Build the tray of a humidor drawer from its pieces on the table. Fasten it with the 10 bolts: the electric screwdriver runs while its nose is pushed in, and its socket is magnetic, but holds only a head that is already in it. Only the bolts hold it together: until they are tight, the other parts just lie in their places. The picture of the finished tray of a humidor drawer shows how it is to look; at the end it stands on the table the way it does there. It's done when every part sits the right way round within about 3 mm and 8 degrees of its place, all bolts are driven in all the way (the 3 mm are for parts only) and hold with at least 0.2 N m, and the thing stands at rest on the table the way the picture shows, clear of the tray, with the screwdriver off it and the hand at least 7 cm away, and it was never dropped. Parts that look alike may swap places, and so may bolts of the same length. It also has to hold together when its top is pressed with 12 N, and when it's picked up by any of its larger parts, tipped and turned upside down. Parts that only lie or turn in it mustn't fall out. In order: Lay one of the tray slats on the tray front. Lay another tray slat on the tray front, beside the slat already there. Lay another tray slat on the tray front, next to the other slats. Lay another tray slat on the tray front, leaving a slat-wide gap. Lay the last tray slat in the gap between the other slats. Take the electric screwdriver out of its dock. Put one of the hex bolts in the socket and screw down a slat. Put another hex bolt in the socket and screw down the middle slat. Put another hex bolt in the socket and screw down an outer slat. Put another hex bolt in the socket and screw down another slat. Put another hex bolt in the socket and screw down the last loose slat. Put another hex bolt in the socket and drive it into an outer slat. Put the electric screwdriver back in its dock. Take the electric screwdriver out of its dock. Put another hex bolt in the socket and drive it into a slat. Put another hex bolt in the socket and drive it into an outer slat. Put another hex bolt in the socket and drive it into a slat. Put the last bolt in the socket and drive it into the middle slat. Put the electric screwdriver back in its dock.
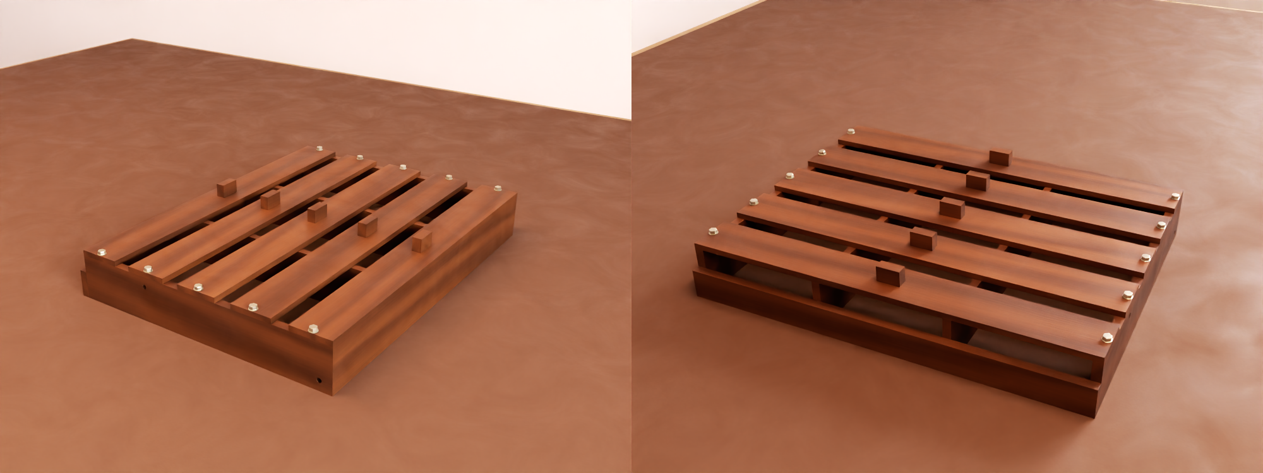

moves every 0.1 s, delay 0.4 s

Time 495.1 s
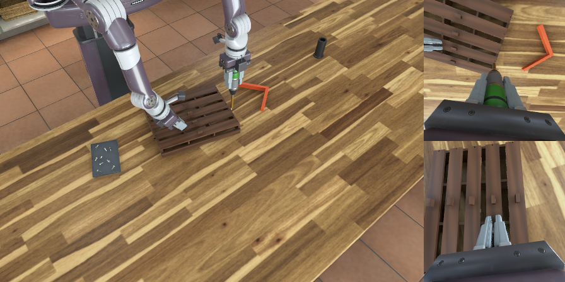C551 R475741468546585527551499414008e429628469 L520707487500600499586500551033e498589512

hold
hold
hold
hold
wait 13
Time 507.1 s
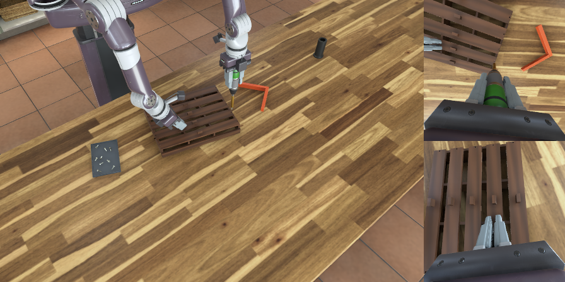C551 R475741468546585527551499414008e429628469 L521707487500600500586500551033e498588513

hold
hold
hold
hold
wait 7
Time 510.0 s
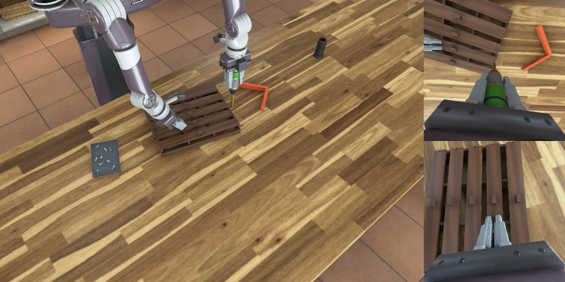C551 R475741468546585527551499414008e429628469 L521707487500600500586500551033e498588513

hold
hold
hold
hold
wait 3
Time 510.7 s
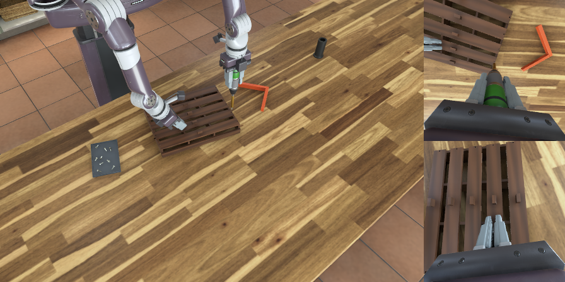C551 R475741468546585527551499414008e429628469 L521707487500600500586500551033e498588513

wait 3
L499499500
L498501500
L498503501
L497505502
L497506502
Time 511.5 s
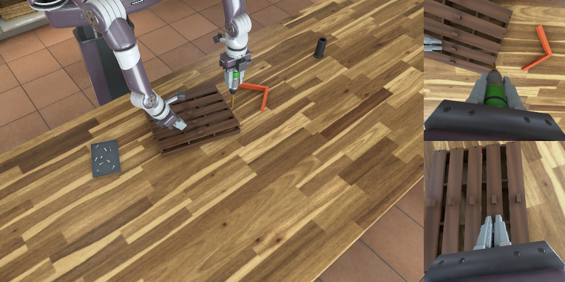C551 R475741468546585527551499414008e429628469 L521707487500600500586500551033e498588513

L498506501
L499503501
L499501501
hold
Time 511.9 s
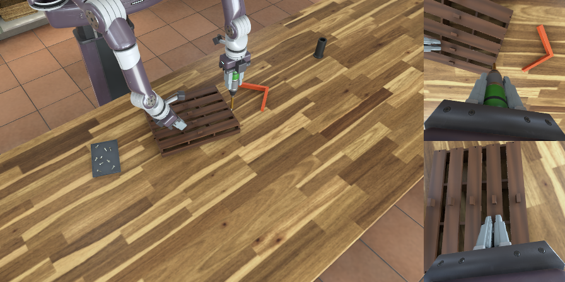C551 R475741468546585527551499414008e429628469 L520709487500600500586500551033e499590512

hold
hold
hold
hold
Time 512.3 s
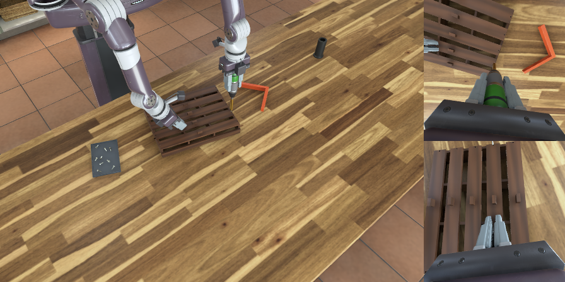C551 R475741468546585527551499414008e429628469 L520712488500600500586500551033e499592512

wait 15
L499500499
L499502499
L499502500
L498501500
hold
hold
L499498501499500501500
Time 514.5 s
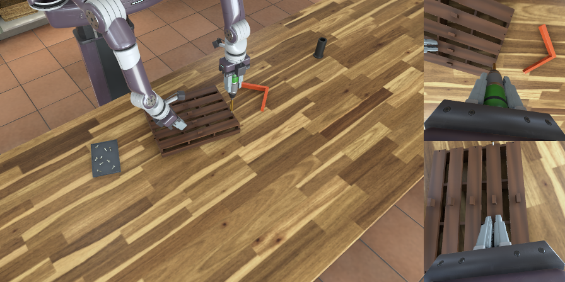C551 R475741468546585527551499414008e429628469 L520712487500600500586500551033e499593511

hold
hold
hold
hold
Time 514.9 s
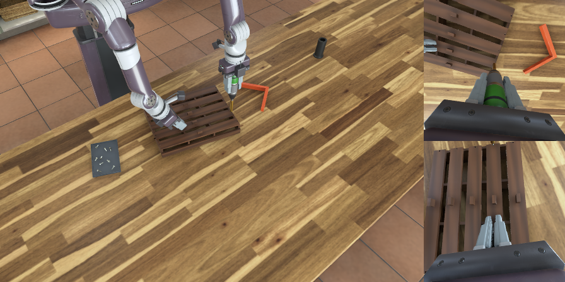C551 R475741468546585527551499414008e429628469 L520713487501600500586499551033e499593511

hold
hold
hold
hold
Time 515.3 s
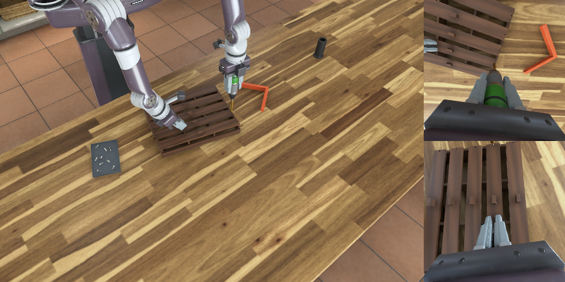C551 R475741468546585527551499414008e429628469 L520713488500600499586500551033e500593511

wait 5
R498498501
R499496501
R499496501
hold
L499498500
L500497499
hold
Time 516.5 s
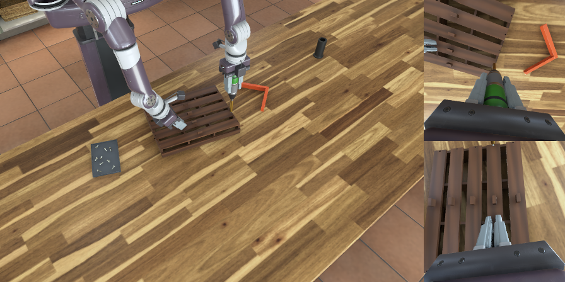C551 R475741468546585527551500414008e429627469 L520713487500600499586501551033e500593511

L500498499
L500498500
L500498500500500499500
R499502501
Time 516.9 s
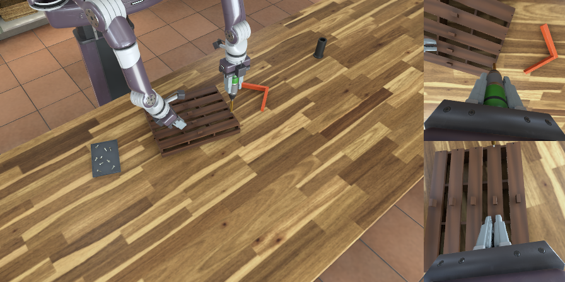C551 R475740468546585527551500414008e429627469 L520713487500600499586501551033e500593511

R500504501
R500504501
R499504501
L498497501
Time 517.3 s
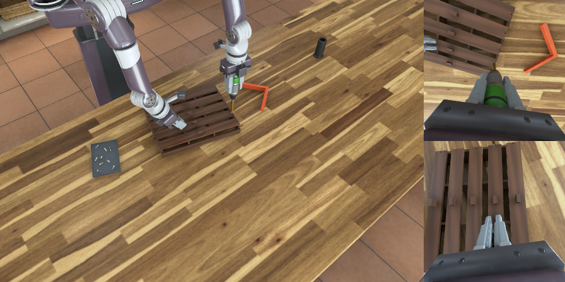C551 R475740468546585527551500414008e429627469 L521713487500600499586500551033e500593511

L498495500
L499495500
L499495500
L499493500
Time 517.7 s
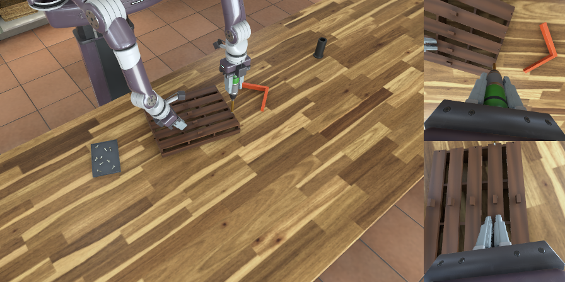C551 R475741468546585527551499414009e429628469 L521713487501600499586500551033e500593511

L499491500
L499490500
L499490499
L500492498
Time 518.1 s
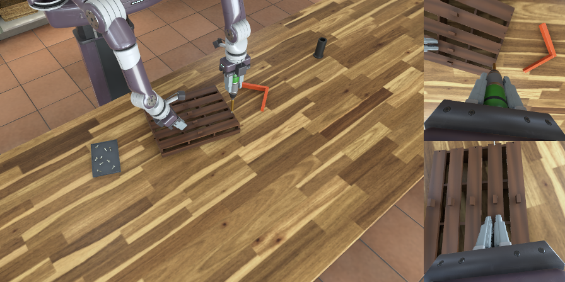C551 R475741468546585527551500414009e429628469 L521712487500600499586500551033e499592511

L500494498
hold
hold
hold
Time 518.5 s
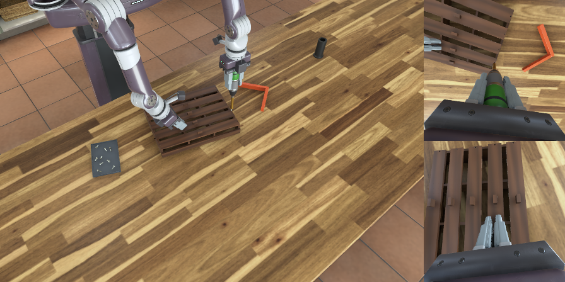C551 R475741468546585527551500414009e429628469 L521708487500600499586500551033e499590512

hold
hold
hold
hold
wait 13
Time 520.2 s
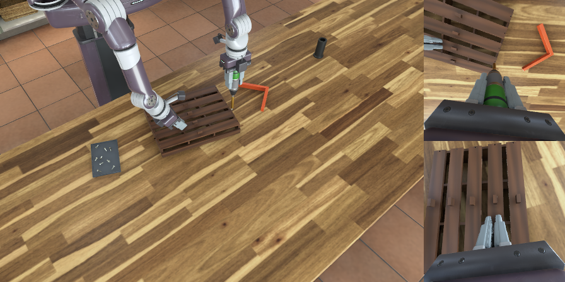C551 R475741468546585527551500414009e429628469 L521707486500600499586500551033e498589512

hold
hold
hold
hold
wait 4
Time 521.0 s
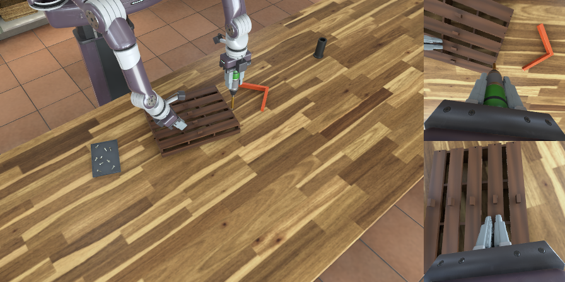C551 R475741468546585527551500414009e429628469 L521707486500600499586500551033e498589512

hold
hold
hold
hold
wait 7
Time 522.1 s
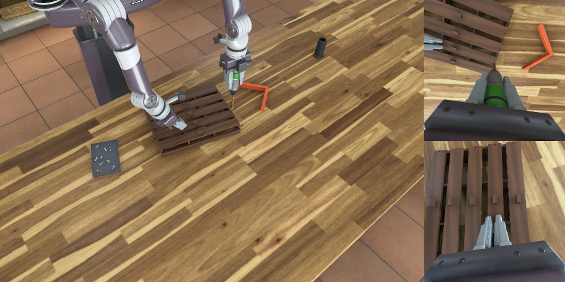C551 R475741468546585527551500414009e429628469 L521707486500600499586500551033e498589512

hold
hold
hold
hold
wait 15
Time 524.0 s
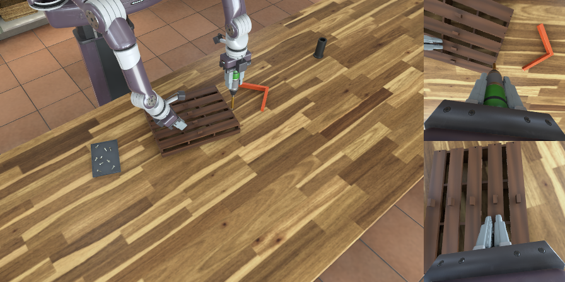C551 R475741468546585527551500414009e429628469 L521707486500600499586500551033e498589512

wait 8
L499500500
L500501501
L500504501
L499506501
L499506502
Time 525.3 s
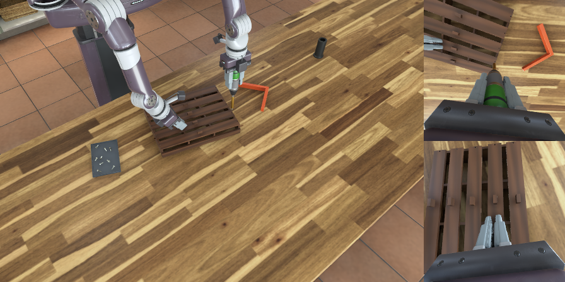C551 R475741468546585527551500414009e429628469 L521707486500600499586500551033e498589512

L499504502
L499502501
L499501501
hold
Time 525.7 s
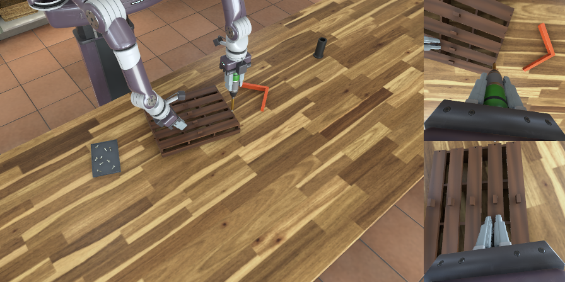C551 R475741468546585527551500414009e429628469 L521710487500600499586500551033e499591512

hold
hold
hold
hold
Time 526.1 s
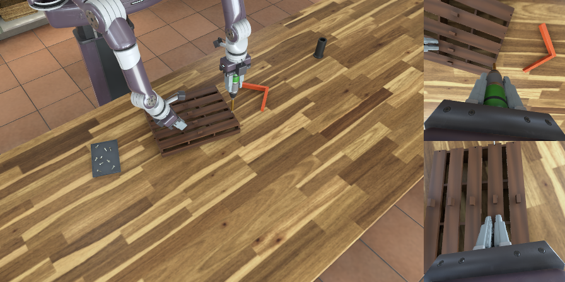C551 R475741468546585527551500414009e429628469 L521711487500600500586500551033e500592512

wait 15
L500500499
L500502499
L500503499
L500502500
L499501500
hold
hold
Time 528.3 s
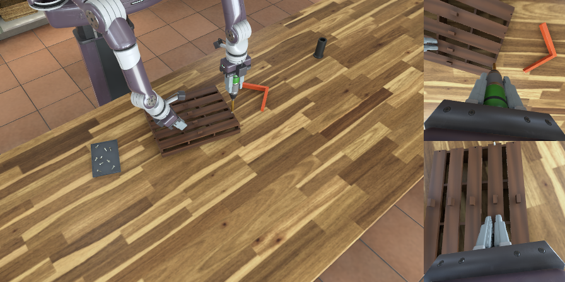C551 R475741468546585527551500414009e429628469 L521713487500600500586500551033e500593511

hold
hold
hold
hold
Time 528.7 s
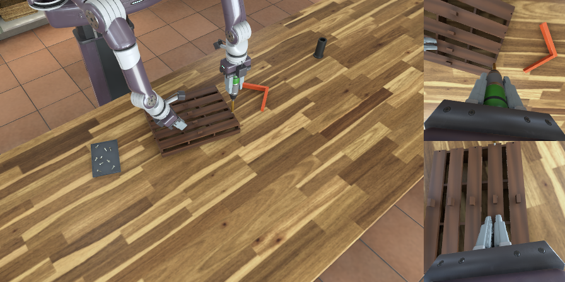C551 R475741468546585527551499414009e429628469 L521713487500600500586500551033e500594511

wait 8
R498500501 L499500500
R498497501 L500499500
R498497501
L499499501
hold
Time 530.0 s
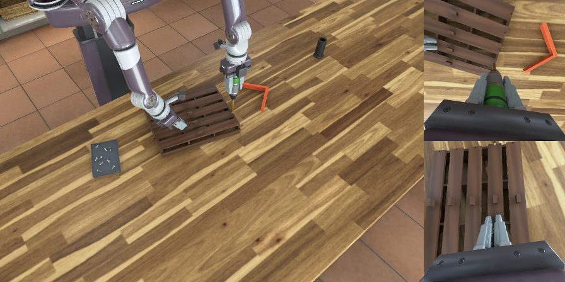C551 R475741468546585527551499414009e429628469 L521713487500600500586500551033e500594511

R499498501 L498498501
L497498501
L497498502
hold
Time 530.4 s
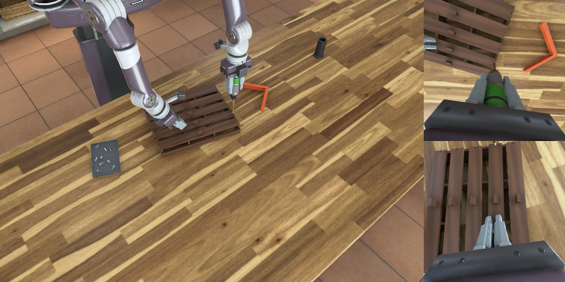C551 R475741468546585527551500414008e429627469 L521713487500600500586500551033e500594511

L498498501
R498501501
R498503501
R499503500
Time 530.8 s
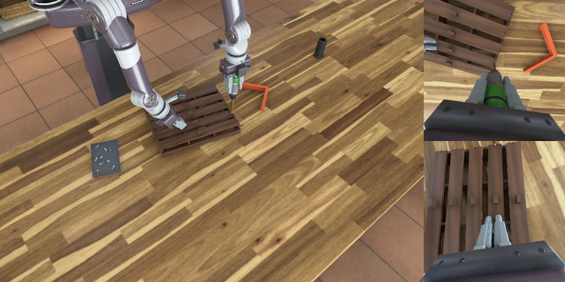C551 R475740468546585527551500414008e429627469 L521713487500600499586500551033e500593511

R499502500 L499498501
L500497501
L500496500
L500495500
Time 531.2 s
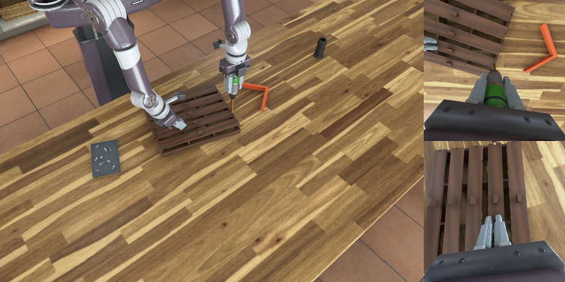C551 R475741468546585527551500414008e429627469 L521713487500600500586500551033e500593511

L500495500
L500494500
L500493500
L500491500
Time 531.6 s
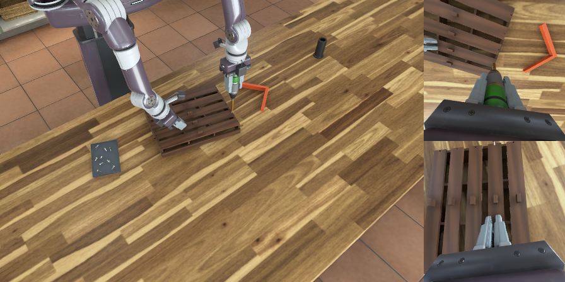C551 R475741468546585527551500414008e429628469 L521712487500600499586500551033e500593512

L500489500
L499490500
L499493500
hold
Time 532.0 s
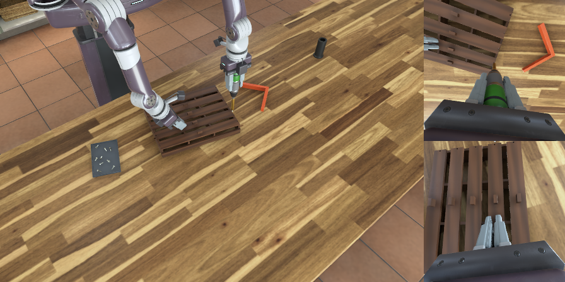C551 R475741468546585527551500414008e429628469 L521710487500600499586500551033e499591512

hold
hold
hold
hold
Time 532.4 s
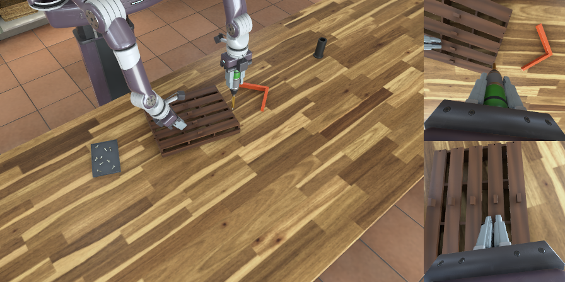C551 R475741468546585527551500414008e429628469 L521707487500600499586500551033e499589513

hold
hold
hold
hold
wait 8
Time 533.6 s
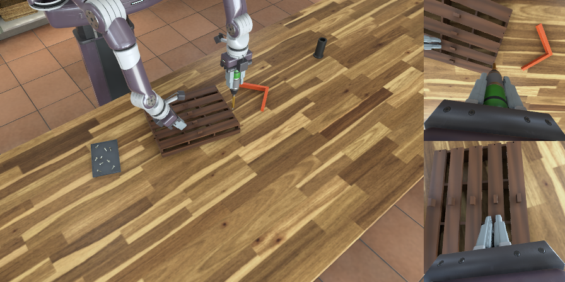C551 R475741468546585527551500414008e429628469 L522707487500600499586500551033e499589513

hold
hold
hold
hold
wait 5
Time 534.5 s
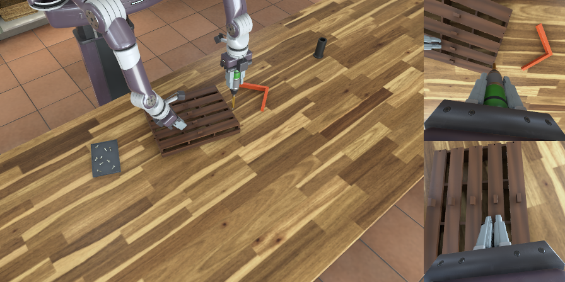C551 R475741468546585527551500414008e429628469 L522707487500600499586500551033e499589513

hold
hold
hold
hold
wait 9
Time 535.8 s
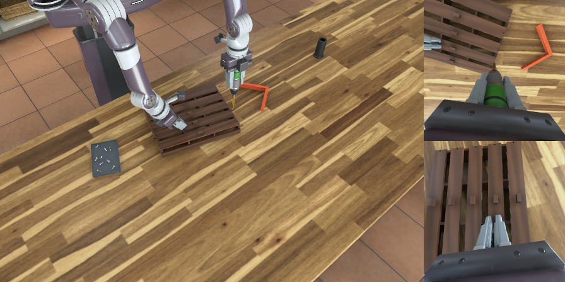C551 R475741468546585527551500414008e429628469 L522707487500600499586500551033e499589513

hold
hold
hold
hold
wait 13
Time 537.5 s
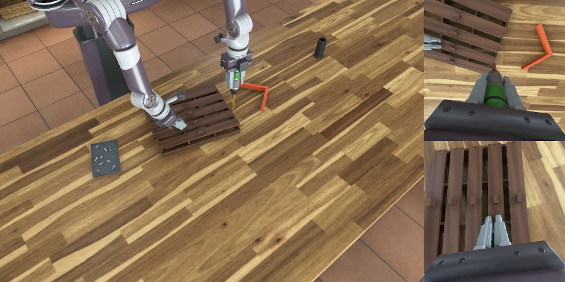C551 R475741468546585527551500414008e429628469 L522707487500600499586500551033e499589513

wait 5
L498500500
L498502500
L497505500
L497506500
L498505500
L499503500
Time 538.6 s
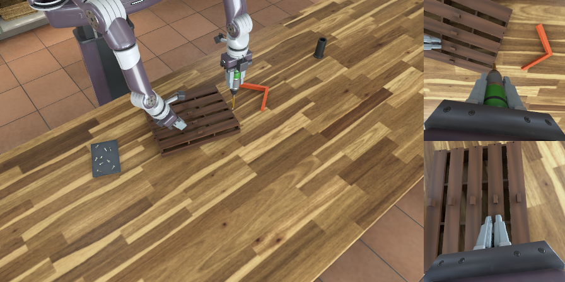C551 R475741468546585527551500414008e429628469 L521707487500600499586500551033e499589513

L498501500
L498500500
hold
hold
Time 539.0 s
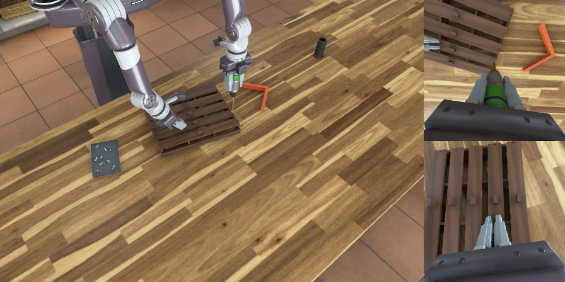C551 R475741468546585527551500414008e429628469 L521710487500600500586500551033e499591512

hold
hold
hold
hold
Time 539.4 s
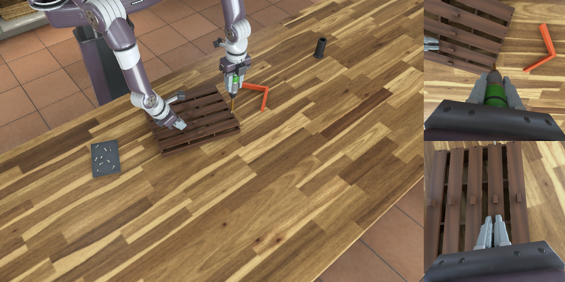C551 R475741468546585527551500414008e429628469 L521711487500600500586500551033e499592511

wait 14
L499500501
L498502502
L498503502
hold
L499503501
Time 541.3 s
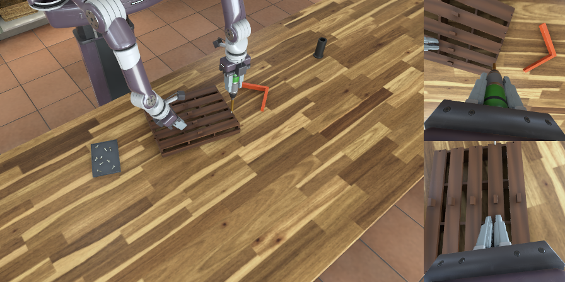C551 R475741468546585527551500414008e429628469 L521711487500600499586500551033e499592512

L499504502
R499499500 L499498500500500500500
L499497501
hold
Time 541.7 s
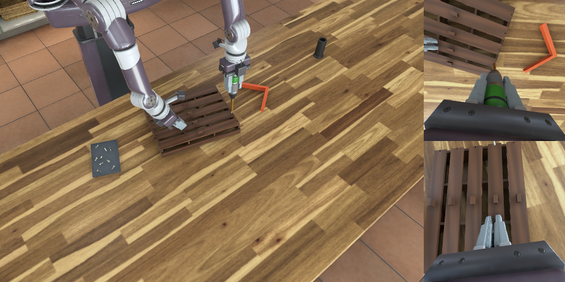C551 R475741468546585527551500414008e429628469 L521712487501600499586500551033e499593511

hold
hold
hold
hold
